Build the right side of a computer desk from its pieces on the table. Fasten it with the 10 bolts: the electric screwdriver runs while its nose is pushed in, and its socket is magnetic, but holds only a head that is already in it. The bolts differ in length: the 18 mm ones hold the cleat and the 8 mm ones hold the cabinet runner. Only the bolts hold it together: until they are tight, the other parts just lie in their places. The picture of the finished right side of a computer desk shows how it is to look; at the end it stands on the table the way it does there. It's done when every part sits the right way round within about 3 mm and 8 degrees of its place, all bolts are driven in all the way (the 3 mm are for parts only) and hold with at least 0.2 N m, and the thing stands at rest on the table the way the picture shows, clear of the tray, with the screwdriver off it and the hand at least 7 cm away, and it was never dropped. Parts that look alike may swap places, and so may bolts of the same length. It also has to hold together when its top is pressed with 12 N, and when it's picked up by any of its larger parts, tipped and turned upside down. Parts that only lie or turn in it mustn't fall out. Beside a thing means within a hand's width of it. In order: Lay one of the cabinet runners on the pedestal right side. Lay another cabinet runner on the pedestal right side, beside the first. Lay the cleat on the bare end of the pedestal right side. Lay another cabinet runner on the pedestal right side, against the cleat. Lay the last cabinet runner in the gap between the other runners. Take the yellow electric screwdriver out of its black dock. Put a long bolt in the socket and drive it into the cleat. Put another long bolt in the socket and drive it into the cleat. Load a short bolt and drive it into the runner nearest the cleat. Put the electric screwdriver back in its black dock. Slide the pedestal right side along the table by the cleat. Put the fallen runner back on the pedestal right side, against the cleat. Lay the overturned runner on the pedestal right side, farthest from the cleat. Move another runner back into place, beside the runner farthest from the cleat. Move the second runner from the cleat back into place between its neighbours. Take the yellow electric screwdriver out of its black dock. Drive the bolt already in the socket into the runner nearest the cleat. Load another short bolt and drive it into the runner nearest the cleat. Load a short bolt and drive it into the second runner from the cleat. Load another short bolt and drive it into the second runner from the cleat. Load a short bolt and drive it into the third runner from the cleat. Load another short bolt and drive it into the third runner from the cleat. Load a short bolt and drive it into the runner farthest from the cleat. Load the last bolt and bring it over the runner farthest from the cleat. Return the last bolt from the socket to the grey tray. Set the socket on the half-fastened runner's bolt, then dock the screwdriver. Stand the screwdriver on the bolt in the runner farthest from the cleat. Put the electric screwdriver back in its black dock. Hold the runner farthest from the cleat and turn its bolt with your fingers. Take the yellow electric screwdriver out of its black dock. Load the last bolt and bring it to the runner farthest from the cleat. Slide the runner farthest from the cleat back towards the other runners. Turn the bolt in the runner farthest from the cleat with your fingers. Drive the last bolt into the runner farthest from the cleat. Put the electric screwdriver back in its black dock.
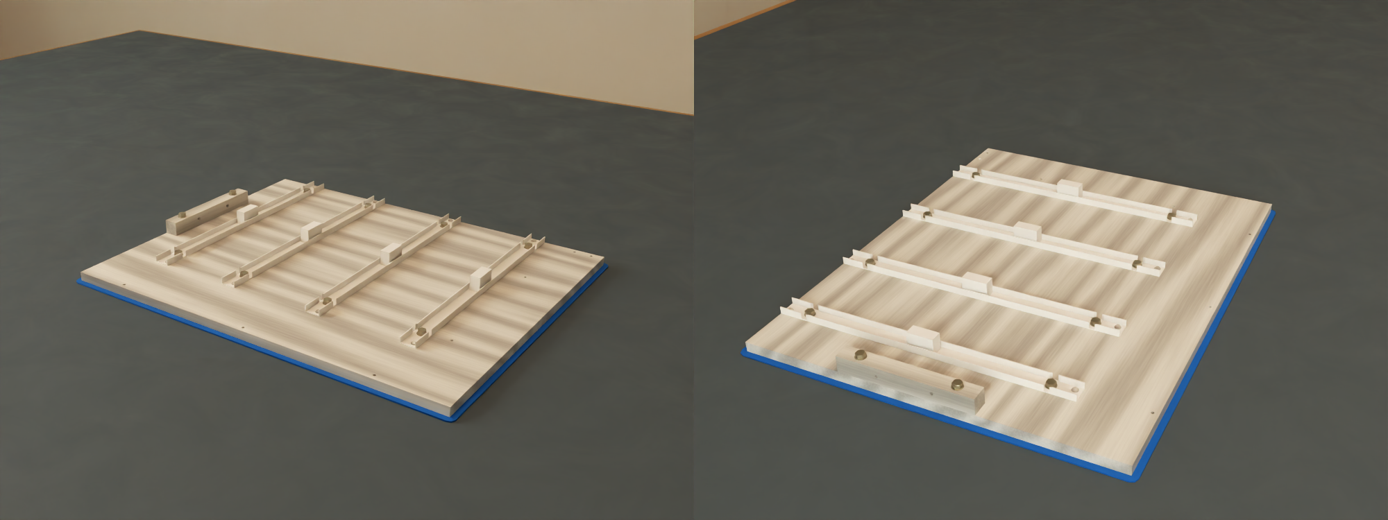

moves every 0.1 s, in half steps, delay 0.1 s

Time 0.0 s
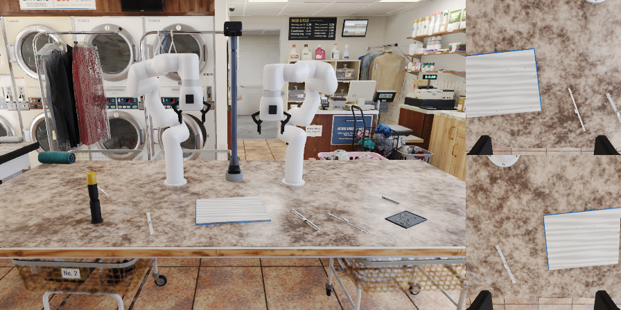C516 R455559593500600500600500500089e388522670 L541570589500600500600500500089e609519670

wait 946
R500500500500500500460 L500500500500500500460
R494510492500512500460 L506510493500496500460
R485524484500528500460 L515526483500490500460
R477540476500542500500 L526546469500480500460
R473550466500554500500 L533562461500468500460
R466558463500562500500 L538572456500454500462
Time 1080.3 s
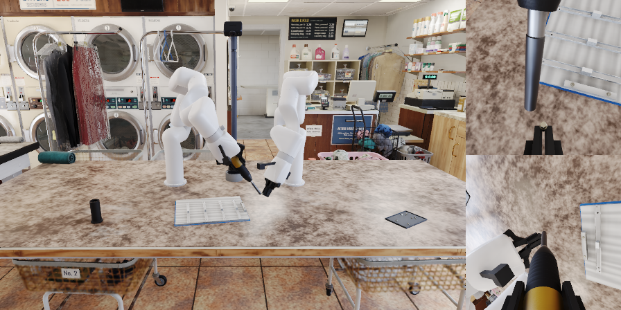C516 R506596556556579526418556508036e448524642 L536632568453585478458500591002e580515658

hold
hold
hold
hold
hold
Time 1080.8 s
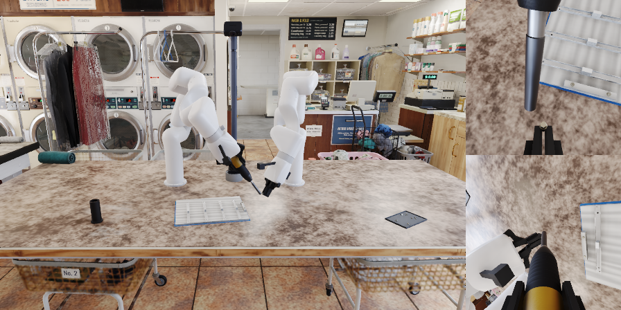C516 R506596556556579526418556508036e448524642 L536632568453585478458500591002e580515658

hold
hold
hold
hold
hold
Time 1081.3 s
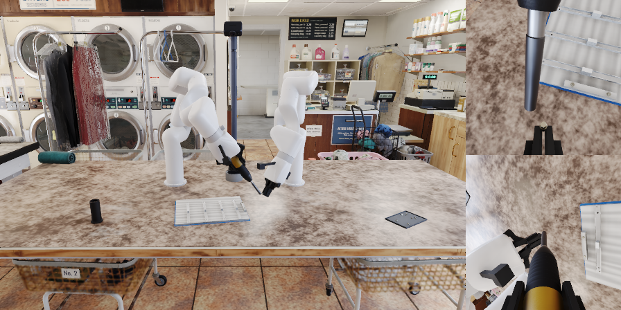C516 R506596556556579526418556508036e448524642 L536632568453585478458500591002e580515658

hold
hold
hold
hold
hold
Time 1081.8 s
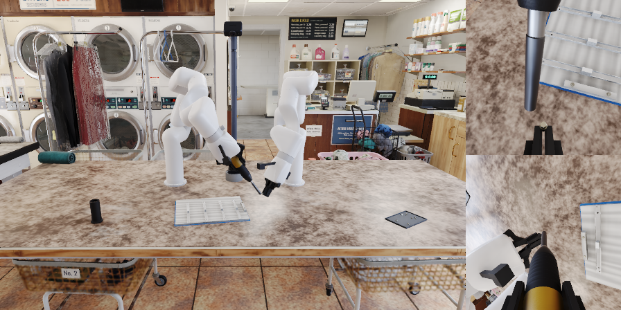C516 R506596556556579526418556508036e448524642 L536632568453585478458500591002e580515658

hold
hold
hold
hold
hold
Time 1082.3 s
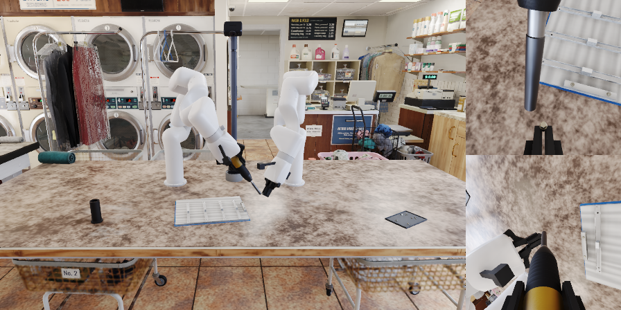C516 R506596556556579526418556508036e448524642 L536632568453585478458500591002e580515658

hold
hold
hold
hold
hold
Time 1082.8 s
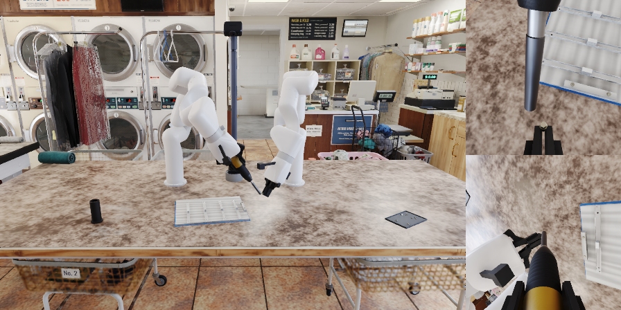C516 R506596556556579526418556508036e448524642 L536632568453585478458500591002e580515658

hold
hold
hold
hold
hold
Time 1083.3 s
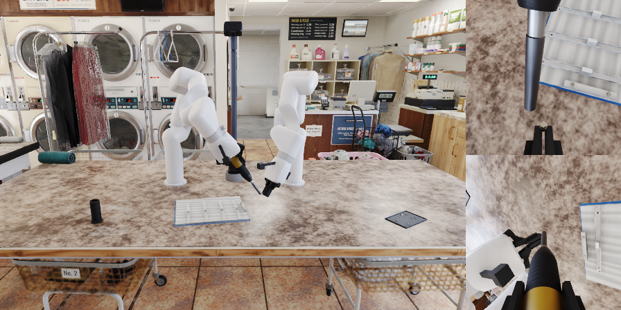C516 R506596556556579526418556508036e448524642 L536632568453585478458500591002e580515658

hold
hold
hold
hold
hold
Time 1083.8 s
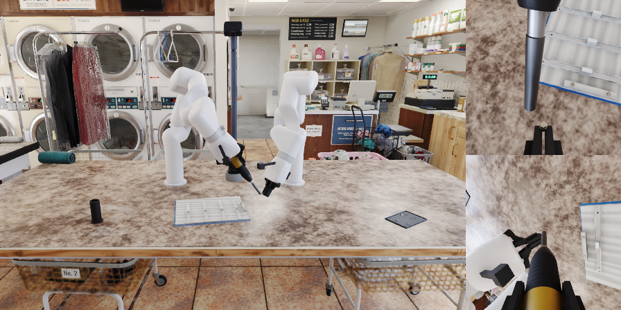C516 R506596556556579526418556508036e448524642 L536632568453585478458500591002e580515657

hold
hold
hold
hold
hold
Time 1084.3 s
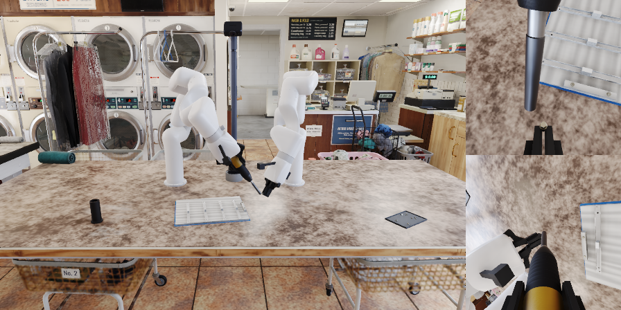C516 R506596556556579526418556508036e448524642 L536632568453585478458500591002e580515658

hold
hold
hold
hold
hold
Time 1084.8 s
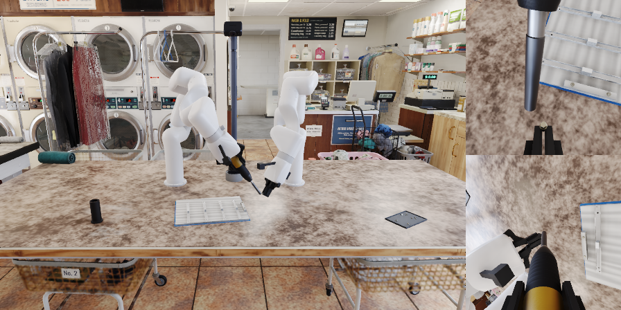C516 R506596556556579526418556508036e448524642 L536632568453585478458500591002e580515658

hold
hold
hold
hold
hold
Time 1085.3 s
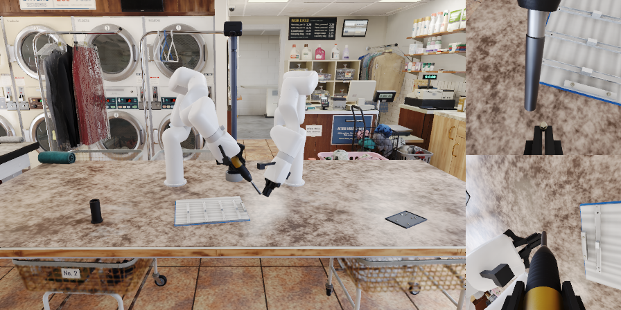C516 R506596556556579526418556508036e448524642 L536632568453585478458500591002e580515658

hold
hold
hold
hold
hold
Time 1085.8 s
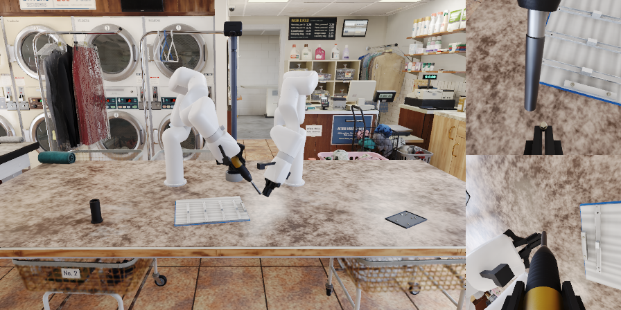C516 R506596556556579526418556508036e448524642 L536632568453585478458500591002e580515658

hold
hold
hold
hold
hold
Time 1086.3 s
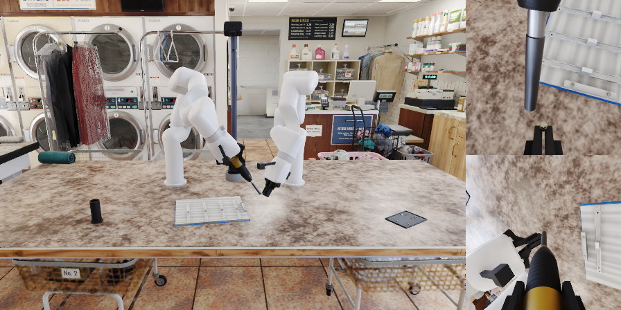C516 R506596556556579526418556508036e448524642 L536632568453585478458500591002e580515658

hold
hold
hold
hold
hold
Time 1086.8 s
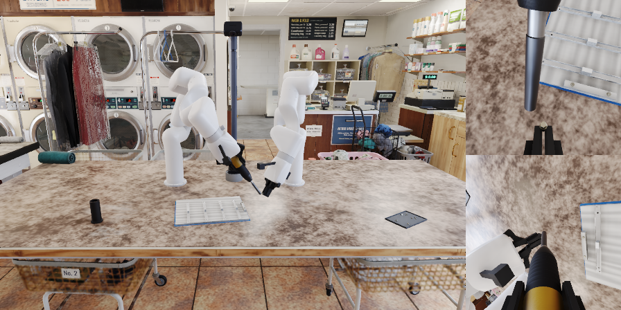C516 R506596556556579526418556508036e448524642 L536632568453585478458500591002e580515658

hold
hold
hold
hold
hold
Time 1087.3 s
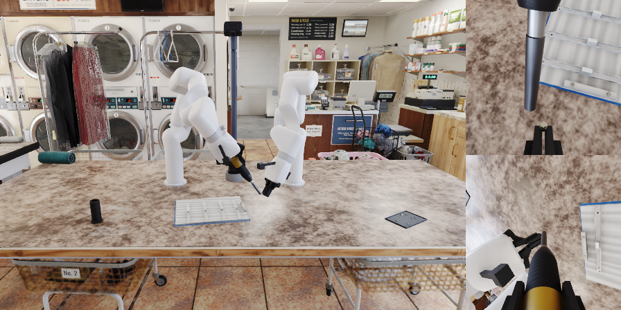C516 R506596556556579526418556508036e448524642 L536632568453585478458500591002e580515658

hold
hold
hold
hold
hold
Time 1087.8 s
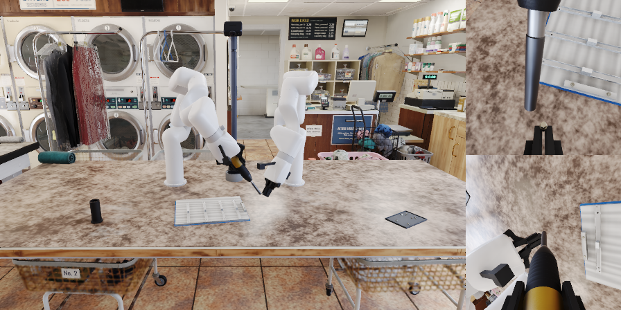C516 R506596556556579526418556508036e448524642 L536632568453585478458500591002e580515658

hold
hold
hold
hold
hold
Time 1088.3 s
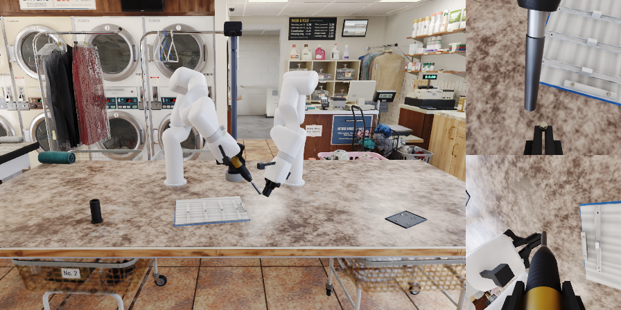C516 R506596556556579526418556508036e448524642 L536632568453585478458500591002e580515658

hold
hold
hold
hold
hold
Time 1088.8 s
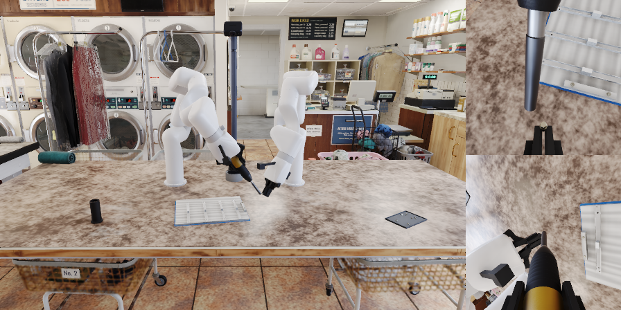C516 R506596556556579526418556508036e448524642 L536632568453585478458500591002e580515658

hold
hold
hold
hold
hold
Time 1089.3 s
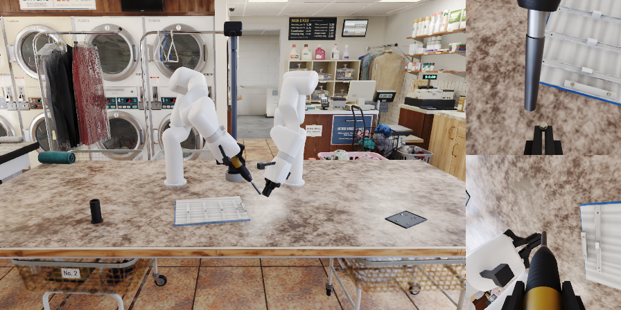C516 R506596556556579526418556508036e448524642 L536632568453585478458500591002e580515658

hold
hold
hold
hold
hold
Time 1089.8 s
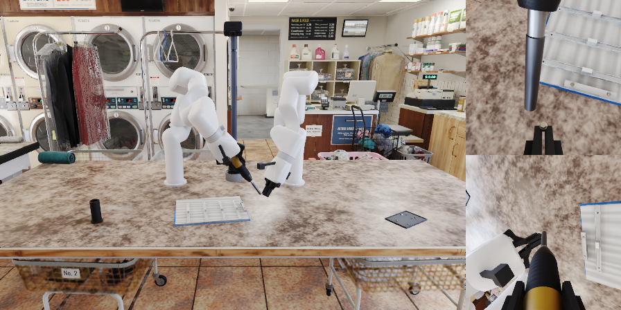C516 R506596556556579526418556508036e448524642 L536632568453585478458500591002e580515658

hold
hold
hold
hold
hold
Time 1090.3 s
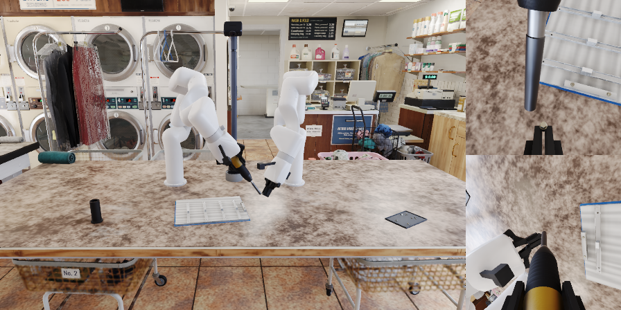C516 R506596556556579526418556508036e448524642 L536632568453585478458500591002e580515658

hold
hold
hold
hold
hold
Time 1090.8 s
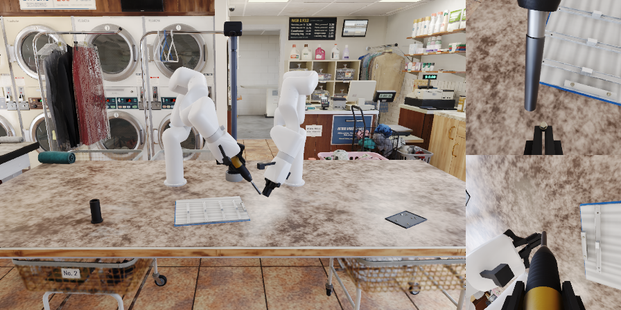C516 R506596556556579526418556508036e448524642 L536632568453585478458500591002e580515658

hold
hold
hold
hold
hold
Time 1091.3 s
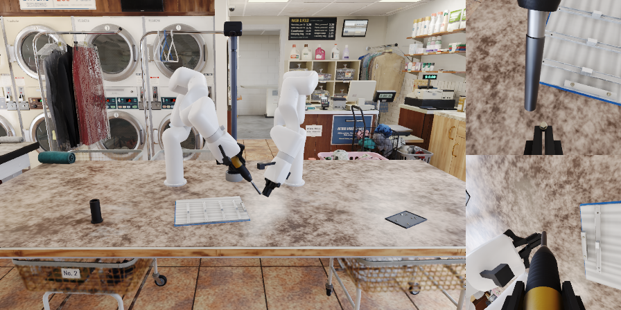C516 R506596556556579526418556508036e448524642 L536632568453585478458500591002e580515658

hold
hold
hold
hold
hold
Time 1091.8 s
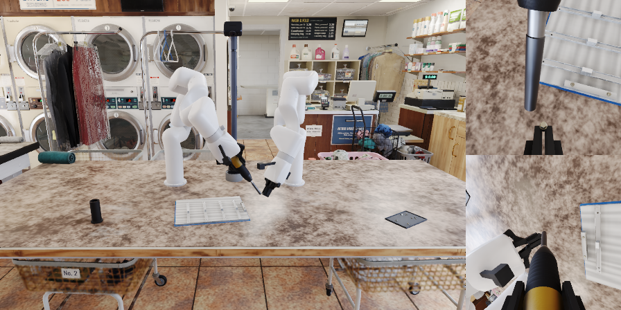C516 R506596556556579526418556508036e448524642 L536632568453585478458500591002e580515658

R505494503500500502500 L508500502
R517486506498500510500 L524500510
R530476512496498517500 L546500514502498499500
R540470514494498525500 L572498508507496498500
R546468516492498531500 L588498502510494494500
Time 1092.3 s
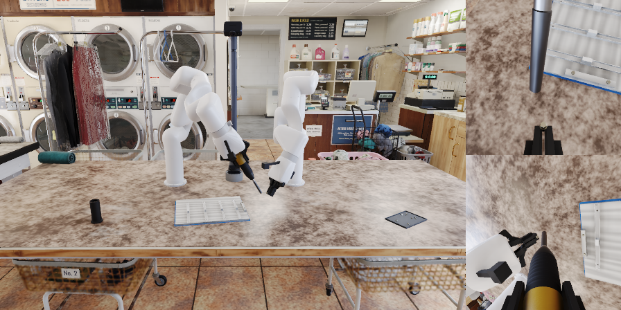C516 R510593558548584524412548507036e449524644 L543632570454586478457500590002e581515660

R549470519492498531500 L583498496512492493500
R549470519492498531500 L574500494513492491500
R549472519492498531500 L560500492508494492500
R549474519493496529500e551538492 L553502493508494494500
R546480516493498529500 L562500491510494494500
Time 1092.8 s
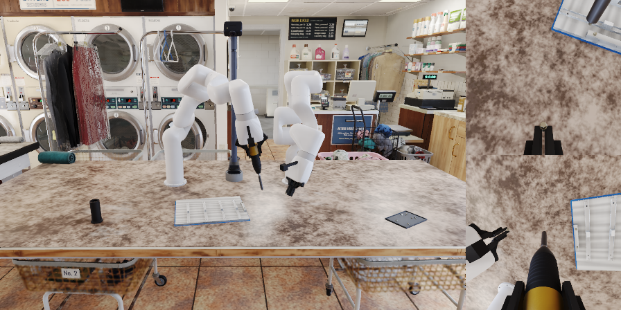C516 R523585563520596518402520502036e458529645 L563632569460590484451495587002e583515662

R540484514494498525500 L579500489511492490500
R532486510497498520500 L590502488513490489500
R519492505499500514500 L598504488513488489500
L602506489513488489500
L602508487514490487500
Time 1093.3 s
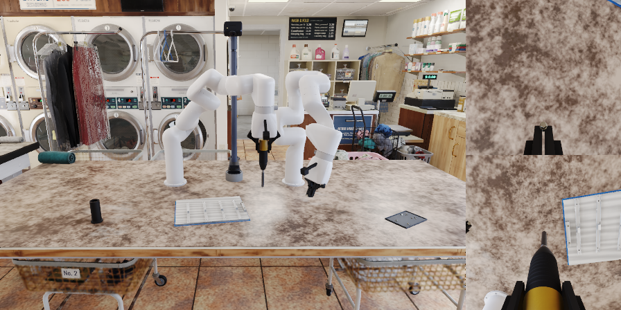C516 R532582566501599514400501500036e468539640 L586632566470595490443490581002e585515657

R499496498 L602508487514490487500
L600508488514488487500
L602510487512488486500
L603512485512488486500
L598514490512488486500
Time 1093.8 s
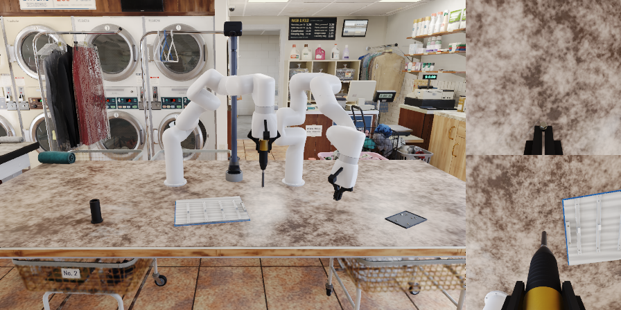C516 R532582566502599514400501500036e468539640 L614635562482598499433488573002e590517646

L602514489510488486500
L598512488510488486500
L598514488510488486500
L600514486510488486500
L598516488510488486500
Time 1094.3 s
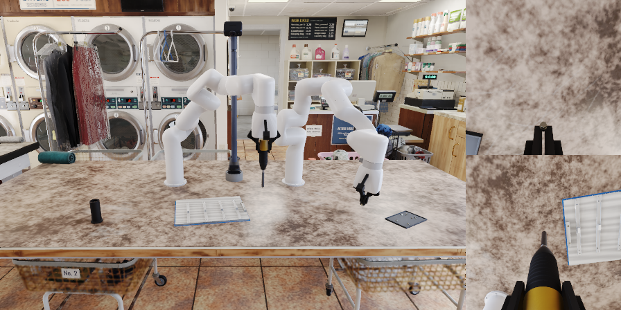C516 R532582566502599514400502500036e468539640 L644639559495599509423490563002e598524630

L600518486510490484500
L600520488510490484500
L598520488508488485500
L592518486506488485500
L583518490505490487500
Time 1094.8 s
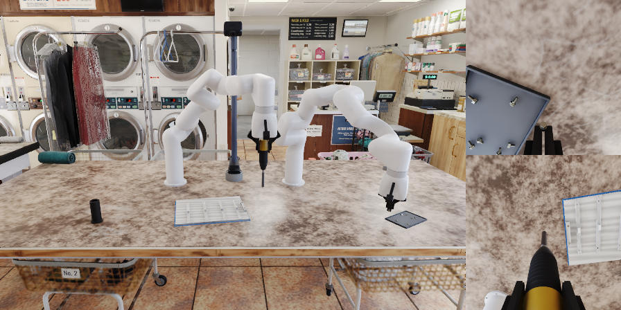C516 R532582566502599514400502500036e468539640 L669644556506598517416495554002e604533619

L565514489505494489500
L547510495504496491500
L528504497
L512500495
L502502499
